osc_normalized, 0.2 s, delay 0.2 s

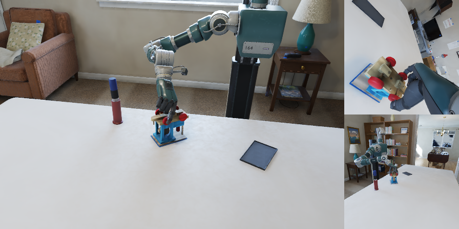R 499 -357 113, 20 -28 -94, 80 59 -1, 53, tips 15 0 125, 15 93 126, 7 44 66, -10 42 59, -21 40 53. Base. Camera 1398 -189 662, -85 -13 -51, -16 99 1

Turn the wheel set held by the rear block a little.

[-0.001, 0.005, 0.004, -0.119, -0.098, 0.014, 0.21, 0.000, 0.000, 0.000, 0.000, 0.000, 0.000, 0.000, 0.000, 0.000, 0.000, 0.000, 0.000, 0.000, 0.000, 0.000, 0.000, 0.000, 0.000]
